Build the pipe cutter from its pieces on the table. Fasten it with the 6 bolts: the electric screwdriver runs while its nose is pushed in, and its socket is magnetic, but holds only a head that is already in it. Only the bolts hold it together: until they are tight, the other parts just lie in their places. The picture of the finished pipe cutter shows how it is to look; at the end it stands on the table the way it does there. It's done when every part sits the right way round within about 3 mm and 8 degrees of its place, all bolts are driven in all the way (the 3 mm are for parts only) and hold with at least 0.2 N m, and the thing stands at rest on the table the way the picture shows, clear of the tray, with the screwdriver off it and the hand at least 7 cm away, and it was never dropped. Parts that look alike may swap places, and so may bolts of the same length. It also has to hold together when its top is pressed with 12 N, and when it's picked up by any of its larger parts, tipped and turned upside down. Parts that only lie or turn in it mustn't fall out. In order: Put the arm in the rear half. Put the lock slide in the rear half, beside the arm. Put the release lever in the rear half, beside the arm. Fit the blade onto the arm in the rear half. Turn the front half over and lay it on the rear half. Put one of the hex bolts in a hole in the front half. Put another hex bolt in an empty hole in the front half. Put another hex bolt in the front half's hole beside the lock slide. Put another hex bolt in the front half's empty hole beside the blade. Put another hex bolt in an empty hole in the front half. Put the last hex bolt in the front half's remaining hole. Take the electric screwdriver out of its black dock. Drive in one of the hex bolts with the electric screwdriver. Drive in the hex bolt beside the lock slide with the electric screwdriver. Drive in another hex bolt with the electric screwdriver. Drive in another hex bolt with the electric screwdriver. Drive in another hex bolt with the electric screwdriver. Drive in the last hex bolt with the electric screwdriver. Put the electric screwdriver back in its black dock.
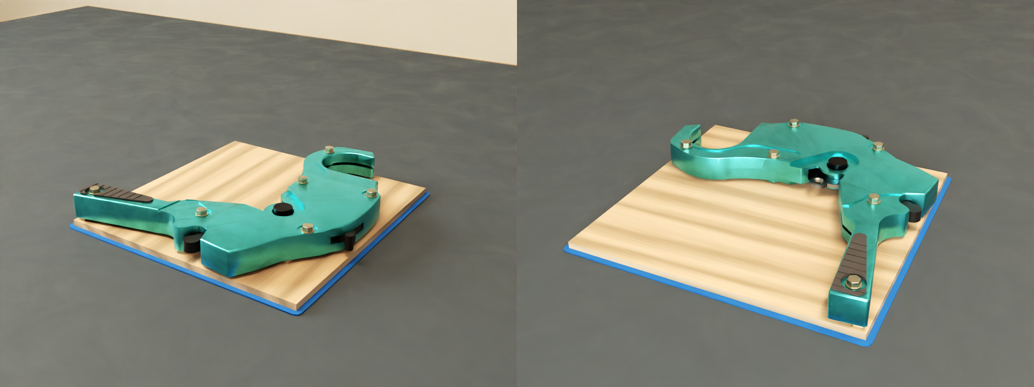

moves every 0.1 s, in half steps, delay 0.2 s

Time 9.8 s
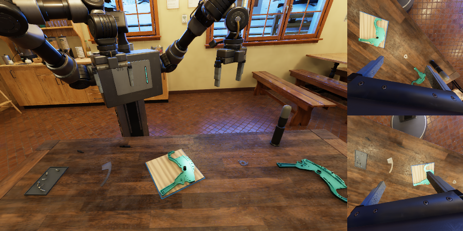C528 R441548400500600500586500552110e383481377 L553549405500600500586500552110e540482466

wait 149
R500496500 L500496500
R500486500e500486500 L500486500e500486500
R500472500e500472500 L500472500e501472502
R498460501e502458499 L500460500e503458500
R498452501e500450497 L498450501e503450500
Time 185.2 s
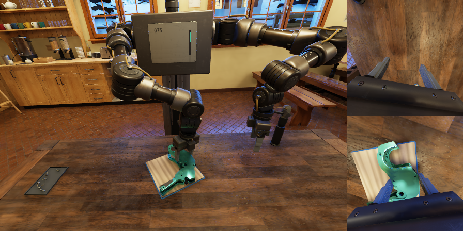C528 R506629385489599509585505553068e460534378 L580608379499600500472500404080e634517397

hold
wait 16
R500502500
R500506500497500500500
R501506502
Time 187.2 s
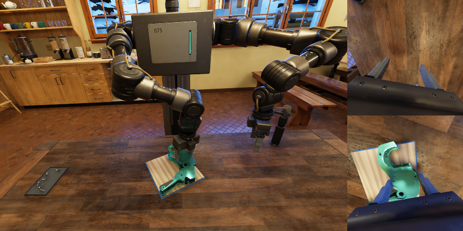C528 R506630385489599509585505553068e460535378 L580608379499600500472500404080e634517397

R501506502
hold
hold
hold
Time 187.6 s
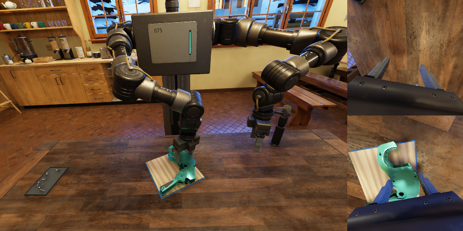C528 R506631385489599508585505553068e460536378 L580608379499600500472500404080e634517397

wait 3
R499500498499500498500
R499502498
R499502498
R500502500497500500500
hold
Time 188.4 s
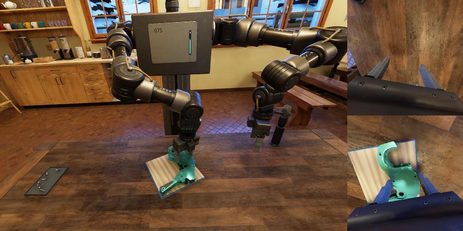C528 R506632385490599508585504553068e459536378 L580608379499600500472500404080e634517397

R498502501
hold
R497502502
hold
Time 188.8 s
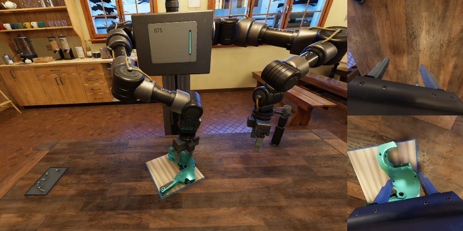C528 R506632385490599506585505553068e459536378 L580608379499600500472500404080e634517397

R497502502
R497502502
R495502504
hold
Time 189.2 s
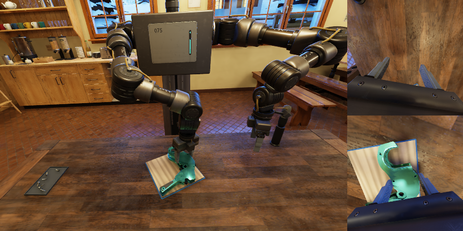C528 R505632385490599506585505553068e459536378 L580608379499600500472500404080e634517397

R498502504502500499500
R497502505499500496500
R497504505495500491500
R497506502493500488500
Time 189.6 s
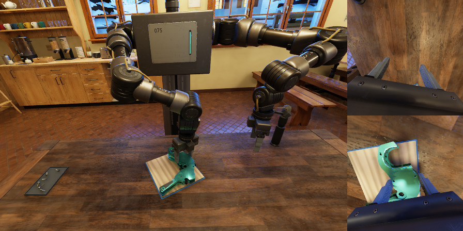C528 R505632385491599506585504553068e457536378 L580608379499600500472500404080e634517397

R500504503492500486500
R500502503493502491500
R501500502
hold
